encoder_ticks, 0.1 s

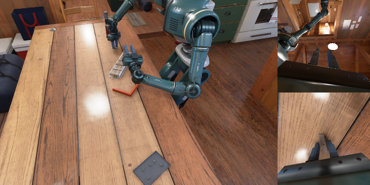R joints 88 67 -123 91 -91 55 78, 417 -421 13, 0 1 -100, -81 -59 0, 27. L joints 11 27 -20 105 -44 61 80, 395 49 266, 1 -94 34, 96 10 25, 26. Torso joints 395. Base. Camera 584 992 822, -18 -70 -69, -97 26 0
3049,2807,644,3082,1008,2672,2939,27,2171,2356,1815,3240,1542,2743,2957,26,395,0,0,2048

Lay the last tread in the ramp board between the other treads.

3049,2807,644,3082,1008,2672,2939,22,2171,2356,1815,3240,1542,2743,2956,26,395,0,0,2048
